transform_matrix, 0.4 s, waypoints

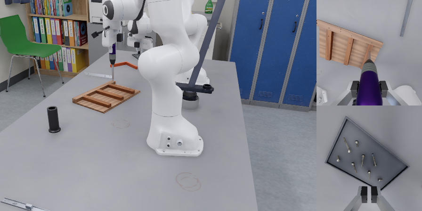R 433 -697 47, 0 0 -100, -96 28 0, 6. L 427 -85 226, -1 0 -100, 0 -100 0, 35. Camera -71 1325 632, 15 -89 -44, -98 -19 5
right matrix: -0.284 -0.959 0.001 0.433 -0.959 0.284 0.001 -0.697 -0.001 -0.001 -1.000 0.047; gripper: 0.006
left matrix: 1.000 0.000 -0.008 0.427 0.000 -1.000 0.002 -0.085 -0.008 -0.002 -1.000 0.226; gripper: 0.035

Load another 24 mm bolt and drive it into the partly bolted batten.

right matrix: -0.284 -0.959 0.001 0.434 -0.959 0.284 0.001 -0.698 -0.001 -0.001 -1.000 0.038; gripper: 0.008
left matrix: 1.000 0.000 -0.008 0.426 0.000 -1.000 0.000 -0.086 -0.008 0.000 -1.000 0.223; gripper: 0.000
